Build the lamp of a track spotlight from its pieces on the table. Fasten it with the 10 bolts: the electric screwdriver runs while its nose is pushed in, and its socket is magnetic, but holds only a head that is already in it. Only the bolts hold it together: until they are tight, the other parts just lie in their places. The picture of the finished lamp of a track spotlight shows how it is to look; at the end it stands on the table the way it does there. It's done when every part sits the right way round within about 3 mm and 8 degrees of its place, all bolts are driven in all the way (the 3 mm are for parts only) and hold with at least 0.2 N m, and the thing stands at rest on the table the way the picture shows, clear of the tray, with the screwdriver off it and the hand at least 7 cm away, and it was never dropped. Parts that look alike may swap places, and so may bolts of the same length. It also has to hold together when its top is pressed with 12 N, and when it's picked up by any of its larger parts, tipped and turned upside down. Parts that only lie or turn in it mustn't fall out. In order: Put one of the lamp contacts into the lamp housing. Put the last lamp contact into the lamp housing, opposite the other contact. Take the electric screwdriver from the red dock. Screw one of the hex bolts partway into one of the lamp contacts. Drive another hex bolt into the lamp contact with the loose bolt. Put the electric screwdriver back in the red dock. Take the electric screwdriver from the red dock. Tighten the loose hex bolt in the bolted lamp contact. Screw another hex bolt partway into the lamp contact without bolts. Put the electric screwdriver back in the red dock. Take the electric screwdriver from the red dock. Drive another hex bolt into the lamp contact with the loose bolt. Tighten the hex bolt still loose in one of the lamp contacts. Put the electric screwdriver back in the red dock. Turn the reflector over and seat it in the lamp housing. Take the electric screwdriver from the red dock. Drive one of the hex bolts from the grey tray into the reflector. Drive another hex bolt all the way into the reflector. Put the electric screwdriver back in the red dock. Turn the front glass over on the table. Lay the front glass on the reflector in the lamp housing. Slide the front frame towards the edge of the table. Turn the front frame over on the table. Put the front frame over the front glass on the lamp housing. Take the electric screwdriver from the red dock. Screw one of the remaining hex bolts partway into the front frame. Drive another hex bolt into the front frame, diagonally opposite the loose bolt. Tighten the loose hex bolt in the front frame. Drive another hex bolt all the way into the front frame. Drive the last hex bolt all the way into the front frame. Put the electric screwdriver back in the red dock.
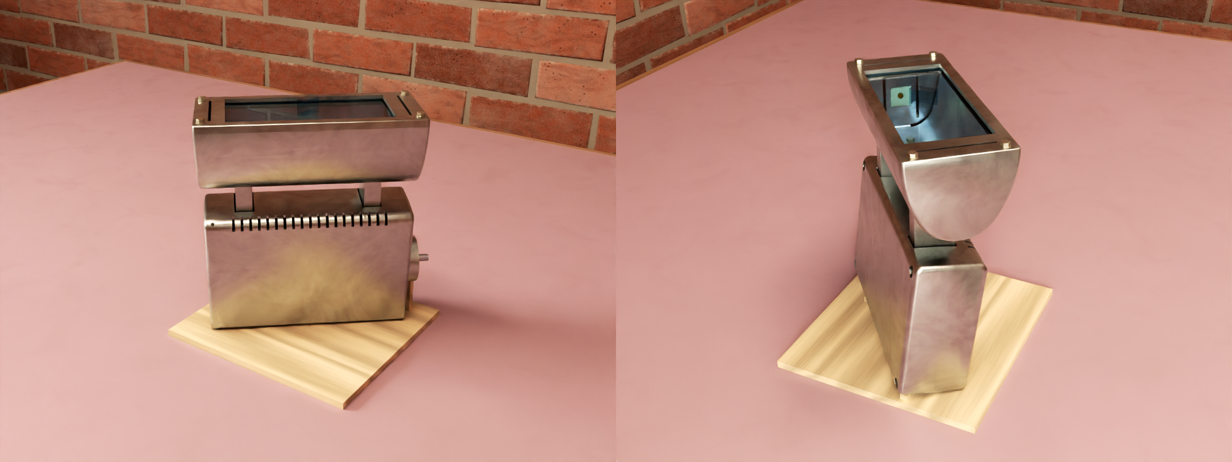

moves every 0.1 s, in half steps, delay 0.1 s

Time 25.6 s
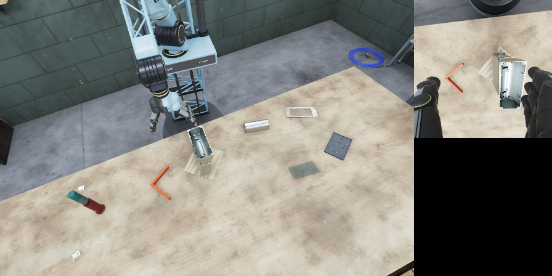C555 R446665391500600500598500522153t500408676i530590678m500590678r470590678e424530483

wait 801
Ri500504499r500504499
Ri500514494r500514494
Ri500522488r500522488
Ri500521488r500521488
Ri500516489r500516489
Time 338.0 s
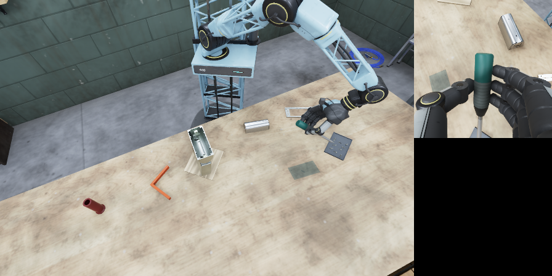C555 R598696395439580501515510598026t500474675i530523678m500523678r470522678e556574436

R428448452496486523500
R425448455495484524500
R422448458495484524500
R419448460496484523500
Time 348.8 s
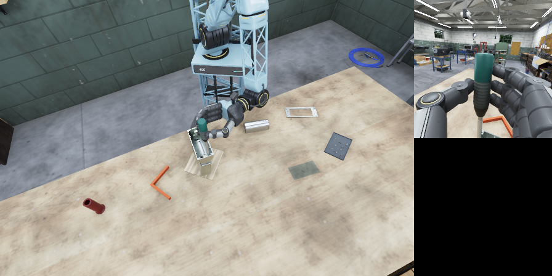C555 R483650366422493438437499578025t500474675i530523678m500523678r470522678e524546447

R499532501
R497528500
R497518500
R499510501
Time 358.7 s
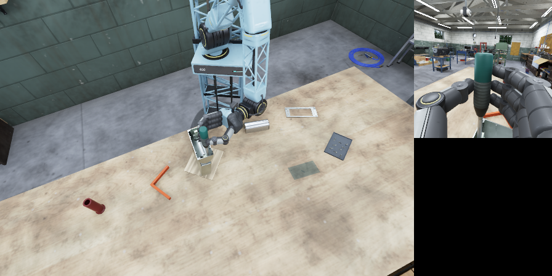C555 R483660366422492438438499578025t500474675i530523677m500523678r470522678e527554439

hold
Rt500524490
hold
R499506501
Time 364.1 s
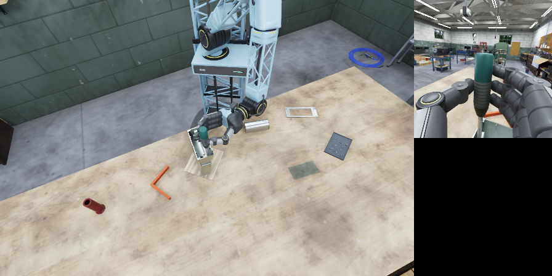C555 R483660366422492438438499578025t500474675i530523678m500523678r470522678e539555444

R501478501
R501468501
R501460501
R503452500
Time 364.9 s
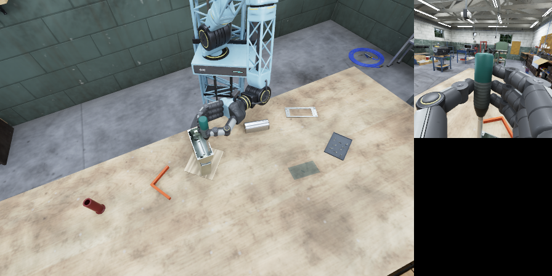C555 R486642365422495437437499578025t500474675i530523678m500523678r470522678e532541459

R550444483506502492500
R564452478508502488500
R577460477510502485500
R587466479510502485500
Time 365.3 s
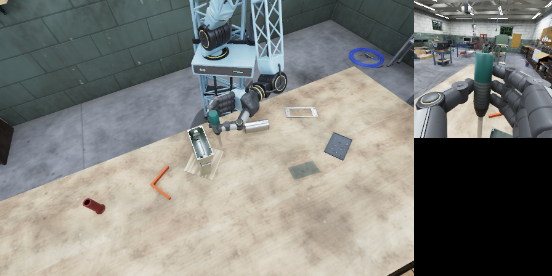C555 R500632361421506439439499579025t500474675i530523678m500523678r470522678e530535469

R593474479512502483500
R598484479513500482500
R595492482513500482500
R597502486511502482500
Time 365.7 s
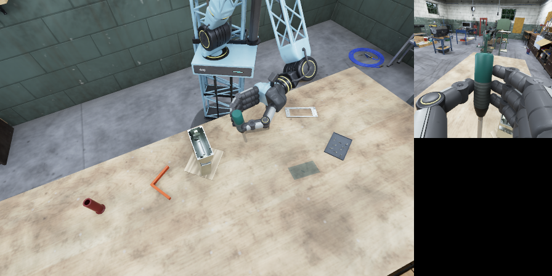C555 R520628357422522441440500580025t500475675i530523678m500523678r470522678e532534471

R598510488511502482500
R598516491512500483500
R597520492512500483500
R595526496512500483500
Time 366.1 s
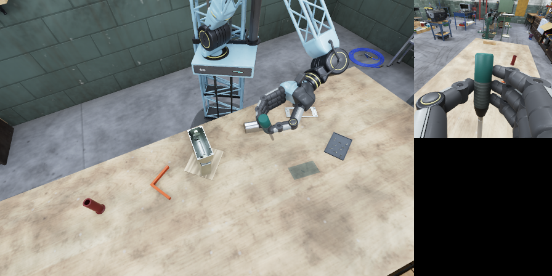C555 R542632355425537445441500581025t500474675i530523678m500523678r470522678e537538468

R592534499512502483500
R589540502510502485500
R588546503510500485500
R586550507510500485500
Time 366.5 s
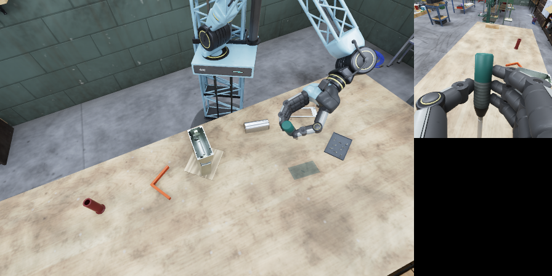C555 R562641355429550450442500581025t500474675i530523678m500523678r470522678e545545462

R582552509510502485500
R579558508509500486500
R577560510509500486500
R576562514509500486500
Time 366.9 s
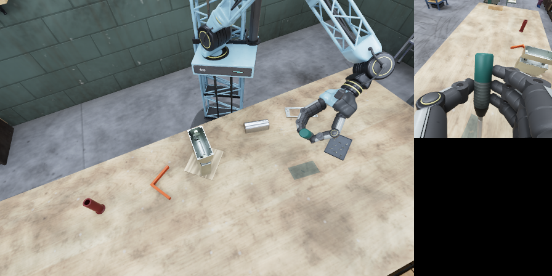C555 R580654357434560454443500582025t500474675i530523678m500523678r470522678e552553456

R572564515509500486500
R569568515509500486500
R567568517508502488500
R569570518508502488500
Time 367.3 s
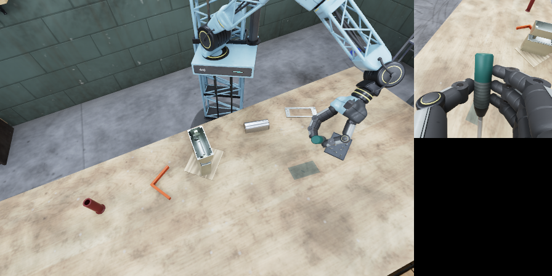C555 R596669360440569459444500583025t500474675i530523678m500523678r470522678e560562451

R569572521508500488500
R564572522508500488500
R560574521508500488500
R559576519508500488500
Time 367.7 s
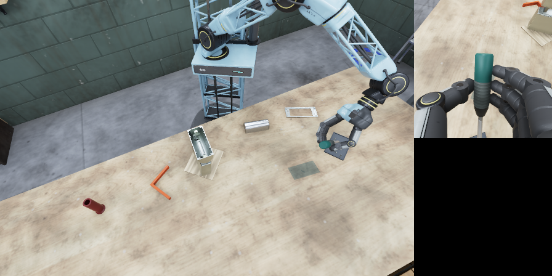C555 R610685365446576464445500583025t500475675i530523678m500523678r470522678e567573446

R553576519507500490500
R547572519506500492500
R543568520505500490500
R536562518503500492500
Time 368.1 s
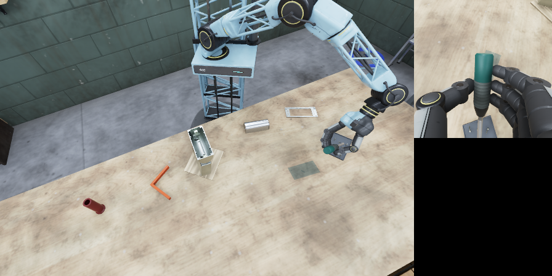C555 R621702369450581468445499584025t500475675i530523678m500523678r470522678e573584443

R528552512503500494500
R519542509
R511530506
R507518504
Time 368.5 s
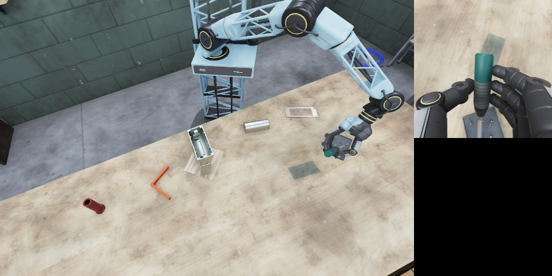C555 R626712371452582469445499584025t500475675i530523678m500523678r470522678e577590442

R503512503
R501506501
R501500501
R501498501501500499500
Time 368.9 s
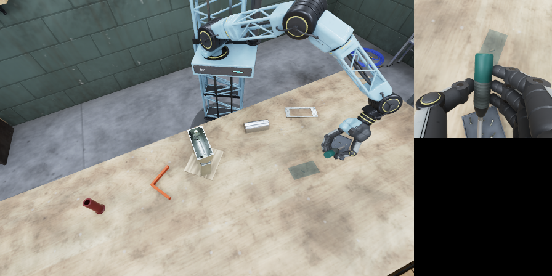C555 R627714371452582469445500584025t500475675i530523678m500523678r470522678e578592442

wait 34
Rr500487495
hold
hold
hold
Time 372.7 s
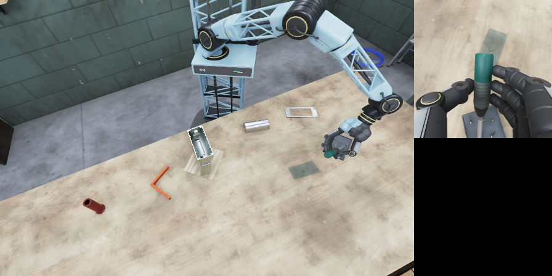C555 R627714372452582470445499584025t500474675i530523678m500523678r470522678e577592441

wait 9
R504500504
R510504507
R514508509499498501500
R515508508
R512508508499500499500
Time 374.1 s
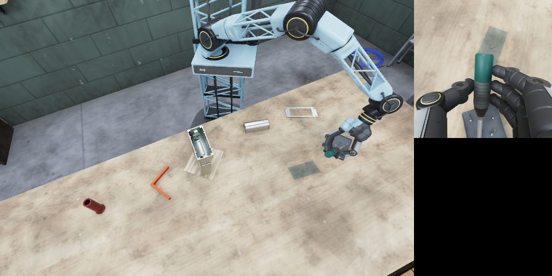C555 R629715373452582469445499583025t500475675i530523678m500523678r470522678e580594442

R508510506503500494500
R503516503508500488500r500488496
R500522503511502482500
R498528507515504478500
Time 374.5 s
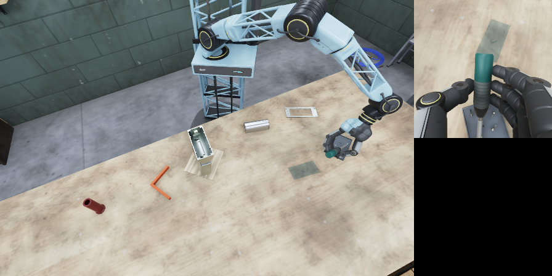C555 R631719374457586472445500583025t500474675i530523678m500523678r470522677e577593440

R498528513513508479500
R500516527508514488500
R502504534503518494500
R503500530501516499500
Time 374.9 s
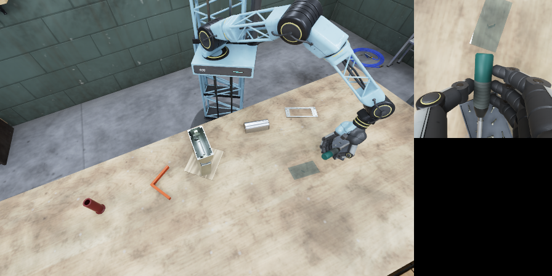C555 R631724378466592481452500588025t500474675i530523678m500523678r470522677e572592437

R501498516500510500500
R500498508
hold
hold
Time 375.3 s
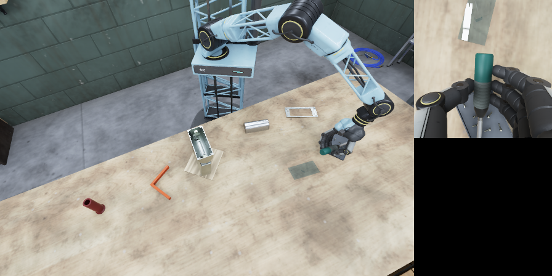C555 R631724382465592484457500590025t500474675i530523678m500523678r470522677e573592437

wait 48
Rr500489497
hold
hold
Rr500488496
hold
hold
hold
hold
hold
hold
hold
R501498499
R507496490498492504500
R513494482497482506500
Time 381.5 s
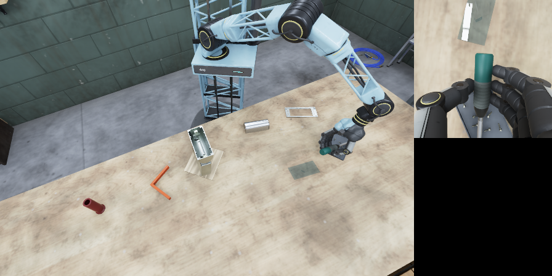C555 R632724381465592483457500590025t500475675i530523678m500523678r470522678e573593437

R518494478497476506500
R516494479497478506500
R512496492498488504500
R506498503
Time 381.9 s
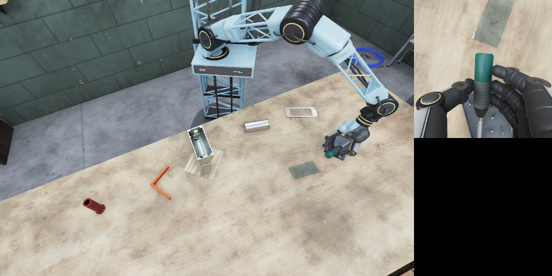C555 R635723376465591477443499582025t500475675i530523678m500523678r470522678e576595438

R503498503
R504498502497498500500
R509500497499494501500
R509500495499492501500
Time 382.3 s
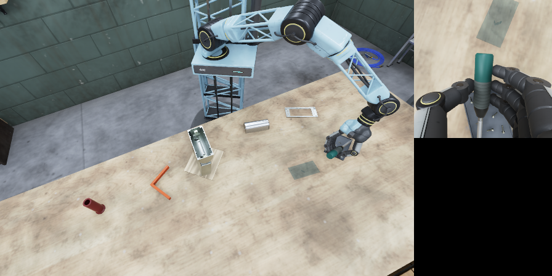C555 R636723377465590476442500582025t500475675i530523678m500523678r470522677e576595438

R509502495500494500500r500489497
R506500497500496500500
R506500500
Ri500487495
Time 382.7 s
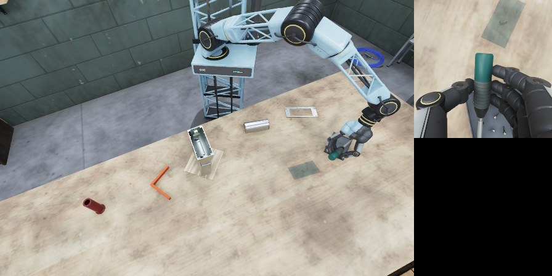C555 R637723375466590475439499579025t500475675i530523678m500523678r470522678e576596438

hold
Rm500486495
hold
hold
hold
R503498503
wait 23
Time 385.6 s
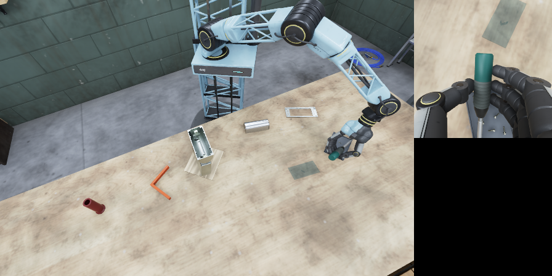C555 R637723375466590475439499579025t500475675i530523678m500523678r470522678e576596438

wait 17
Ri500486495
hold
hold
hold
hold
hold
hold
hold
hold
hold
hold
R501498501
R499494501
R496490498
R490486495
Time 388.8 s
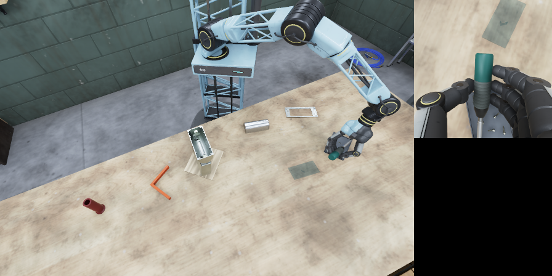C555 R637722375466590475439499579025t500475675i530523678m500523678r470522678e576595438

R482484492
R476484492500502500500i500487495
R472484491
R473484489
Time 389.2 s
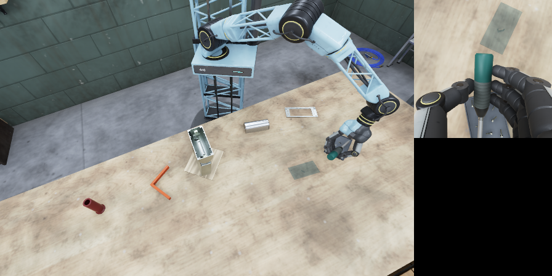C555 R632720374466590475439499580025t500475675i530523677m500523678r470523678e573591437

R478486491
R486492494
R494496497
hold
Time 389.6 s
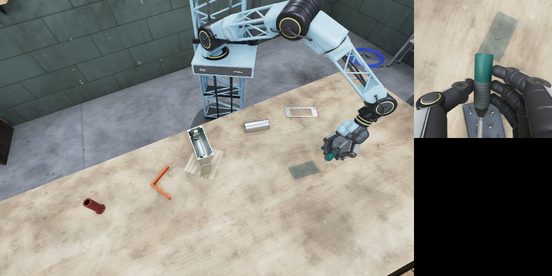C555 R629718372465590475439499580025t500475675i530523677m500523678r470523678e571589437

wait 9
Rr500488496
hold
hold
hold
hold
Ri500488496
hold
hold
hold
hold
hold
hold
hold
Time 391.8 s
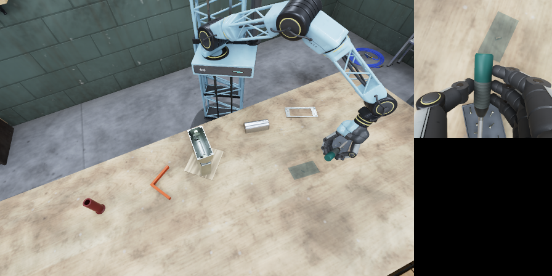C555 R629718372465590475439499580025t500475675i530523677m500523678r470523678e571589437

hold
hold
hold
hold
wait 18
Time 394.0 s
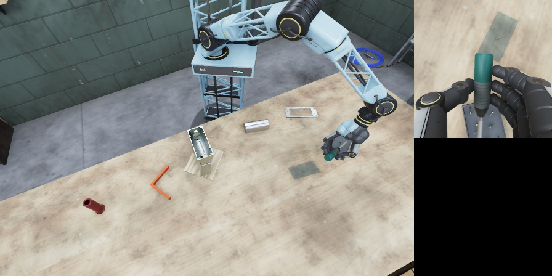C555 R629718372465590475439499580025t500475675i530523677m500523678r470523678e571589437

hold
hold
Rr500487495
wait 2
Rr500488496
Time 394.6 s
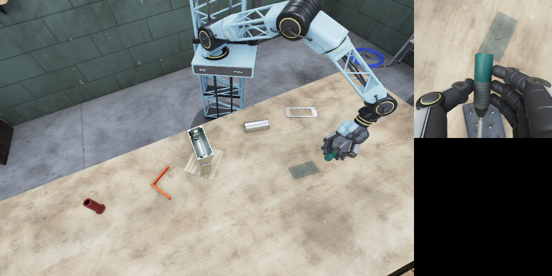C555 R629718372465590475439499580025t500474675i530523677m500523678r470522678e571589437

hold
hold
hold
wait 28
Ri500489497
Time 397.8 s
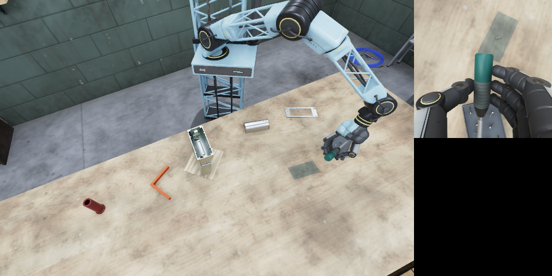C555 R629718372465590475439499580025t500474675i530523677m500523678r470522678e571589437

hold
hold
Ri500488496
hold
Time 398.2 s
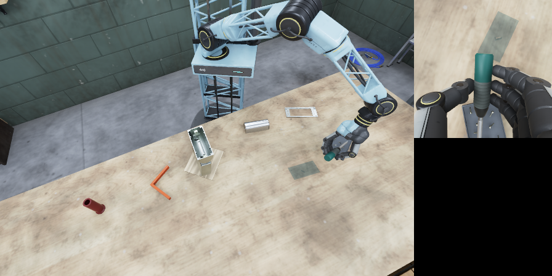C555 R629718372465590475439499580025t500475675i530523678m500523678r470522678e571589437

hold
hold
hold
hold
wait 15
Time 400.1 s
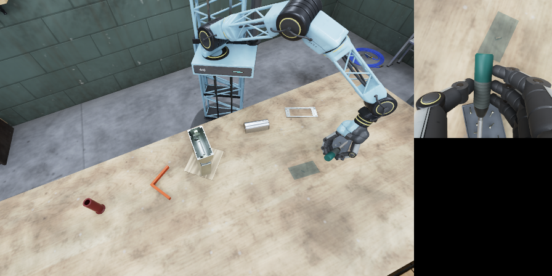C555 R629718372465590475439499580025t500475675i530523678m500523678r470522678e571589437

hold
hold
hold
hold
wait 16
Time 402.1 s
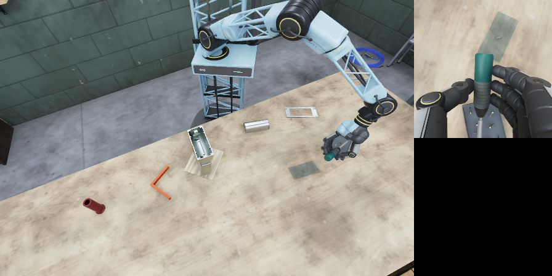C555 R629718372465590475439499580025t500475675i530523678m500523678r470522678e571589437

hold
hold
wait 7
R497496500499502499500
R492494497499506496500
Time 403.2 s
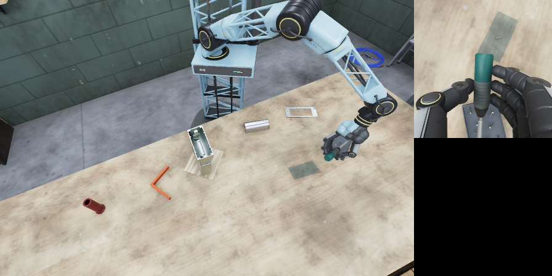C555 R629718372466590475440500580025t500475675i530523678m500523678r470522678e571589437

R483488494497510494500
R472484488496516490500
R464478485496522487500
R450474478495530483500
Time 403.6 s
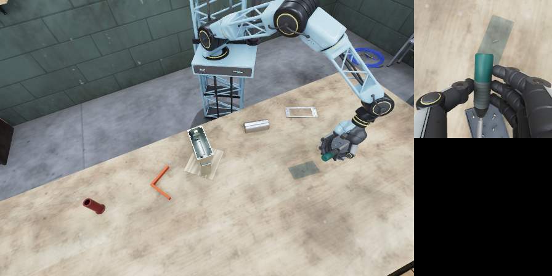C555 R624715370469592476450506586025t500475675i530523678m500523678r470522678e566584436

R441468475494536479500
R432464474494542476500
R426462473494546473500r500487495
R425462472495548472500
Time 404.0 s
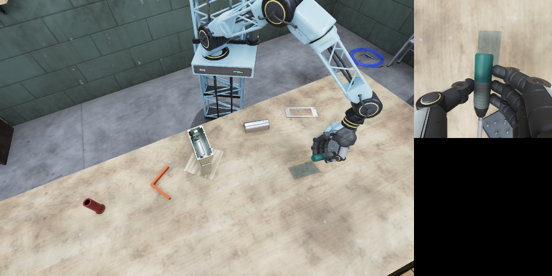C555 R610709364479595479480517597025t500475675i530523678m500523678r470522678e552572435

R426462473497548470500
R424462475500546470500
R424462478500546470500
R424462478502546470500
